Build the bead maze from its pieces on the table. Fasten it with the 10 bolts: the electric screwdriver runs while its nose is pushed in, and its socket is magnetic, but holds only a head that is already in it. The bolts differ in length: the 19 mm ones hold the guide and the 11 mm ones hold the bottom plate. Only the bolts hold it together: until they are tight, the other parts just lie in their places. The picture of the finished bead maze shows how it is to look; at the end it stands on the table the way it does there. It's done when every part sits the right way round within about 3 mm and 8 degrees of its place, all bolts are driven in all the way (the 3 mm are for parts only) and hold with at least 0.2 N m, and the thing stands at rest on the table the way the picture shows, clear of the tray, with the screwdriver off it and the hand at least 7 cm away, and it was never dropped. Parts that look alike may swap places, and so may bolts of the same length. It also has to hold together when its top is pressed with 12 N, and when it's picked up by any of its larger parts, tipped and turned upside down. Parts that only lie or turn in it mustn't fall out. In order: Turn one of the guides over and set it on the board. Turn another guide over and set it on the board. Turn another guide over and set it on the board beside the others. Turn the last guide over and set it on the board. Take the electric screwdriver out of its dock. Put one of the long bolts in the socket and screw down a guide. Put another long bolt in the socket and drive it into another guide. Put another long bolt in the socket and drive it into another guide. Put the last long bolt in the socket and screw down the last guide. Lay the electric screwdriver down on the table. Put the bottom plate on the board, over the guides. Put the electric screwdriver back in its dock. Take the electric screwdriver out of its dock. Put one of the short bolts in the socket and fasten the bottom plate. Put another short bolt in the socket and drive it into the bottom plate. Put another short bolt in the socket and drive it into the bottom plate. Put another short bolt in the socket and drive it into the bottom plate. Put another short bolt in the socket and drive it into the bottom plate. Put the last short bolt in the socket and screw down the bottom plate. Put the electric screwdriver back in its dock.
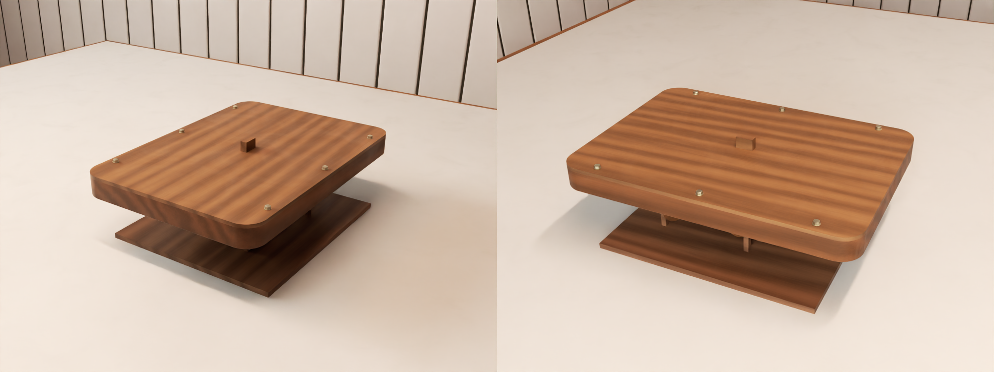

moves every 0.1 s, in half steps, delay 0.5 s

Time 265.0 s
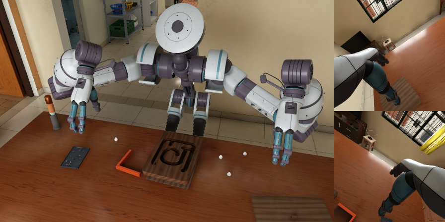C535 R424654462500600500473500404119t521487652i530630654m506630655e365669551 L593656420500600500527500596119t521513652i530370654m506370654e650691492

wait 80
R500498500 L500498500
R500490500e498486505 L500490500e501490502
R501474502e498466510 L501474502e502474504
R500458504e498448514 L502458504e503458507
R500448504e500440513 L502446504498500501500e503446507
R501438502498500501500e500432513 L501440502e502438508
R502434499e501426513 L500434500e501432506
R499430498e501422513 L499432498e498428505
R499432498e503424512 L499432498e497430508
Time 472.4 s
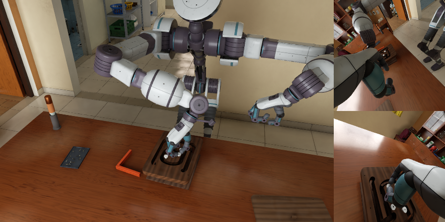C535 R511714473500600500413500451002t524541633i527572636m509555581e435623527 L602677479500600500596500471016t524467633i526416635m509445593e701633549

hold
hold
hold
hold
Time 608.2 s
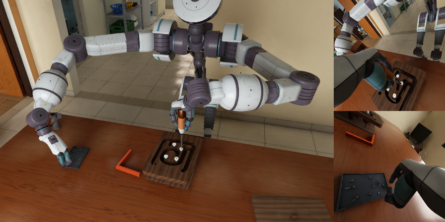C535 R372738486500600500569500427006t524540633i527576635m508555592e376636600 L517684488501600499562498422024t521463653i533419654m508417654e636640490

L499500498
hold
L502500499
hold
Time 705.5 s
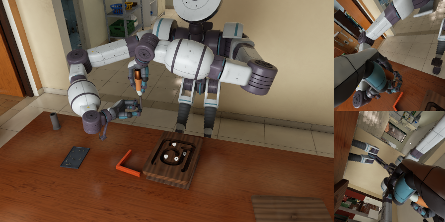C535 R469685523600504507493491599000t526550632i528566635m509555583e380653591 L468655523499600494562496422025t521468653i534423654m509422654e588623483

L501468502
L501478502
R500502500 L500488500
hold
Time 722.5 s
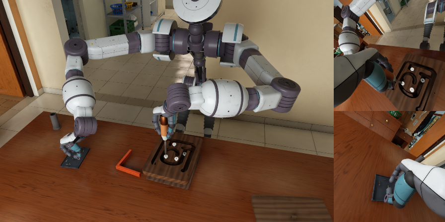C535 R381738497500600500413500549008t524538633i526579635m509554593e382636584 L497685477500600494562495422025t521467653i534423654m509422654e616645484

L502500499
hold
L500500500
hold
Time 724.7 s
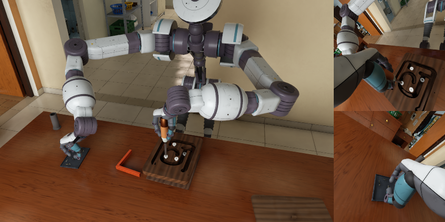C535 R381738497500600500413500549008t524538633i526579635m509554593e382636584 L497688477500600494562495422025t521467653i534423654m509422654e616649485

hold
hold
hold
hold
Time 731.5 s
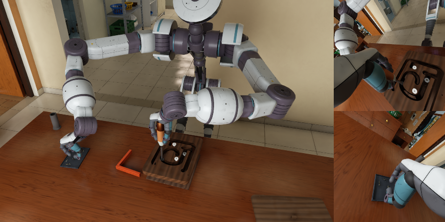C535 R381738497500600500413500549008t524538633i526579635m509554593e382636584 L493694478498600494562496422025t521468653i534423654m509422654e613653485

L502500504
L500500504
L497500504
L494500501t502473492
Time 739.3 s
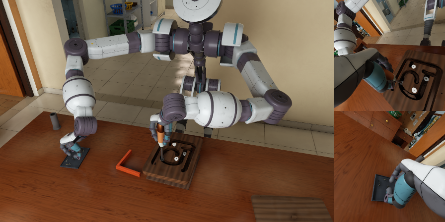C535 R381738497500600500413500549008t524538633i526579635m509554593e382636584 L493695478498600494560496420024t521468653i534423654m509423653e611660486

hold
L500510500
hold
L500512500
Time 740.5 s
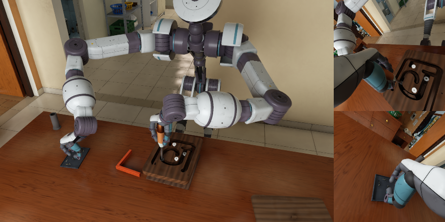C535 R381738497500600500413500549008t524538633i526579635m509554593e382636584 L493696478498600494560496420024t521468653i534423654m509423653e611660486

L499510498
hold
hold
hold
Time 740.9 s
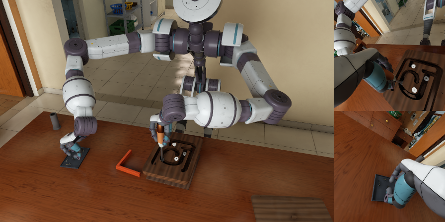C535 R381738497500600500413500549008t524538633i526579635m509554593e382636584 L493696478498600494559496420024t521468653i534423654m509423653e611660486

hold
L500510500
hold
hold
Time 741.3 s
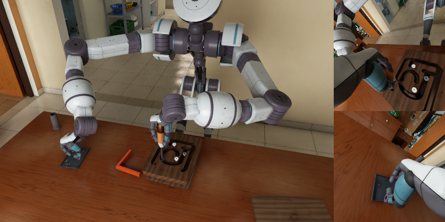C535 R381738497500600500413500549008t524538633i526579635m509554593e382636584 L493696478498600494559496420024t521468653i534423654m509423653e611660486

L500510500
hold
hold
hold
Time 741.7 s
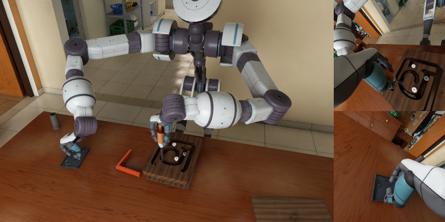C535 R381738497500600500413500549008t524538633i526579635m509554593e382636584 L493696478498600494559496420024t521468653i534423654m509423653e611660486

L502510499
L500498500500500500500t495473492i498513496m499511496
L500498500t489474492i498514495m500509496
hold
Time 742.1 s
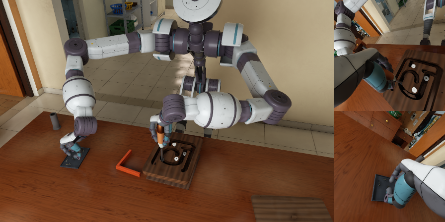C535 R381738497500600500413500549008t524538633i526579635m509554593e382636584 L493696478498600494559496420024t521468653i534423654m509423653e611660486

Lt496474492i498513496m500512495
Li498512496
Lm500514494
hold
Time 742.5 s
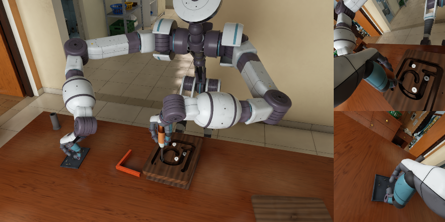C535 R381738497500600500413500549008t524538633i526579635m509554593e382636584 L493696478498600493560496420023t528467653i534422654m508425653e611660486

hold
hold
hold
Lt500474492
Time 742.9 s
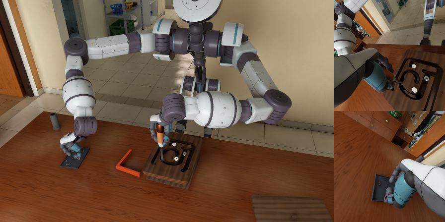C535 R381738497500600500413500549008t524538633i526579635m509554593e382636584 L493696478498600493560496420024t521467653i535423654m508422653e611660486

hold
hold
hold
hold
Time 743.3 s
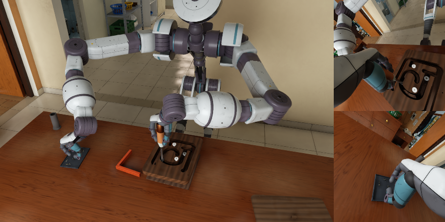C535 R381738497500600500413500549008t524538633i526579635m509554593e382636584 L493696478498600493560496420024t521467653i535423654m509422653e611660486

Lm499514495
hold
hold
hold
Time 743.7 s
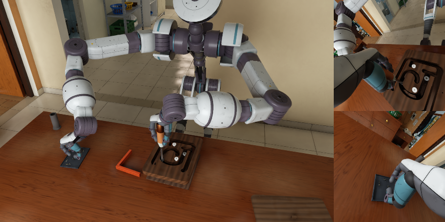C535 R381738497500600500413500549008t524538633i526579635m509554593e382636584 L493696478498600493560496420024t521467653i535423654m509422653e611660486

hold
hold
hold
Lt501474492
hold
hold
hold
hold
Li497512496
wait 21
Lm500513495
hold
hold
R495504494 L500502500
R490508487 L500500500
R484512475 L500492500
R478516468500498500500 L500482500
R480520472 L500464500i497513496
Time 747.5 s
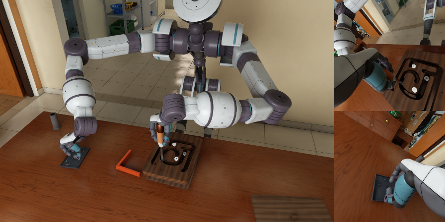C535 R381738497500600500413500549008t524538633i526579635m509554593e382636584 L493696478498600493560496420024t521467653i535423654m508422653e611660486

R487520482 L501448502
R494516492 L496436506
R499510498 L491430513t501473492
R500506500 L479428530501498502500
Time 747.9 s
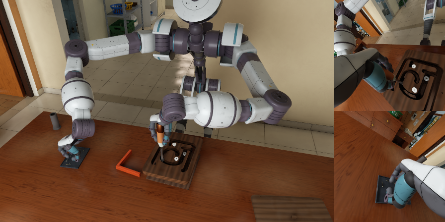C535 R378740493500600500413500549008t524538633i526579635m509554593e383636582 L493695478498600494560496420024t521467653i535423654m508422654e611660486

L468428546499498503500
L458428562499498503500
L454428572499498503500
L453430579500498504500
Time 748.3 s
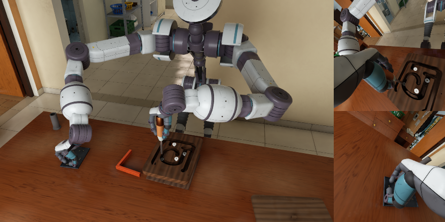C535 R376744490500600500412500548008t524538633i526579635m509554593e384639578 L492685478498600493560496420024t521467653i534423654m508422653e610656485

L455432578
L458434579501498502500i497513495
L457432582
L457436584502498499500
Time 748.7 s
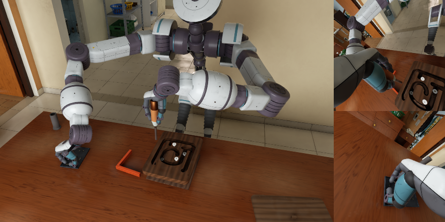C535 R376744490500600500412500548008t524538633i526579635m509554593e384639578 L485670488497600493561496421024t521467653i534423654m508422654e605649483

L459440583502498499500
L468456572501498497500t502473492
L474470558
L486488535
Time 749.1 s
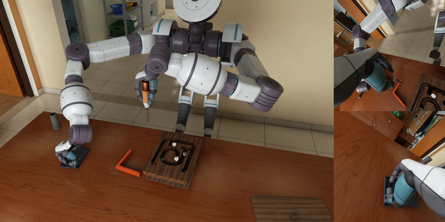C535 R376744490500600500412500548008t524538633i526579635m509554593e384639578 L476657504496600492562497422024t521467653i534423654m508422654e597641482

L492498517
Lt501473492
L501500502
hold
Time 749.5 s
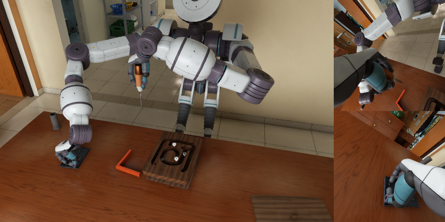C535 R376744490500600500412500548008t524538633i526579635m509554593e384639578 L469646520498600493563496422024t521467653i534423654m508422653e586632482

L501500502500498500500
L500498500
hold
hold
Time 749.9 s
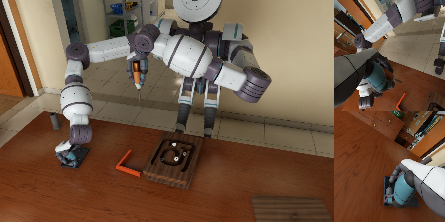C535 R376744490500600500412500548008t524538633i526579635m509554593e384639578 L467646523497600493563496422024t521467653i534423654m508422653e583631483

hold
R501502502
hold
R500502500
R500502500
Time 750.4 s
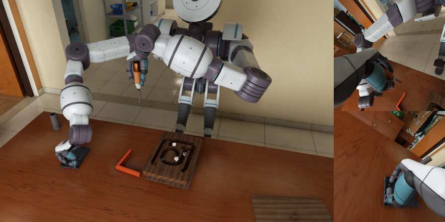C535 R376744490500600500412500548008t524538633i526579635m509554593e384639578 L467646524497600493564496423024t521467653i534423654m508422653e584631483

R500502500
Rt500503500i500497500
Rt500505500i500495500
hold
Rt500501499i500499499
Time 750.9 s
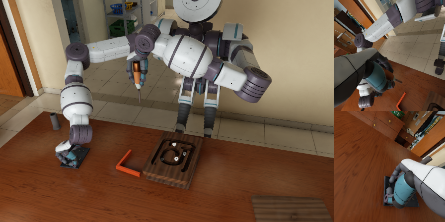C535 R376745490500600500412500548008t524538633i526579635m509554593e384639578 L467646524497600493564496423024t521467653i534423654m508422653e584631483

Rt500503498i500498498m500500497
R500502500t501505498i501496498m500499496
hold
R500502500t500503499m500500496
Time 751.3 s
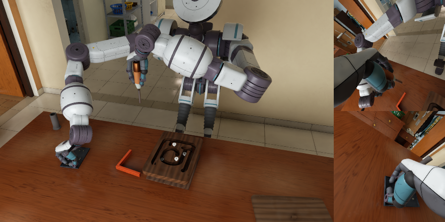C535 R376745490500600500412500548005t524540633i526577635m509554593e385639578 L467646524497600493564496423024t521467653i534423654m508422653e584631483

R500502500t500502499i500498500m500500496
Rt500502500i500498500m500500496
Rm500500496
Rt500502500i500498500m500500496
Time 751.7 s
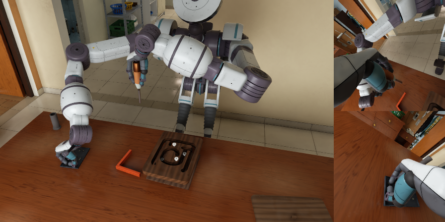C535 R376745490500600500412500548000t524544632i527573633m509554590e385639578 L467646524497600493564496423024t521467653i534423654m508422653e584631483

R500502500t500502500i500498500m500500496
Rt500502500m500501497
Rt500502500i500498500m500501498
Rm500502498 Lm500513496
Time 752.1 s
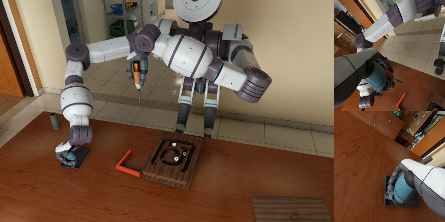C535 R376745490500600500412500548000t525548631i528570633m509554585e385640577 L467646524497600493564496423024t521467653i534423654m508422653e584631483

Rt500500501i500500501m500501500
Rm500500502
Rt500501500i500499501m500499504
R500504500
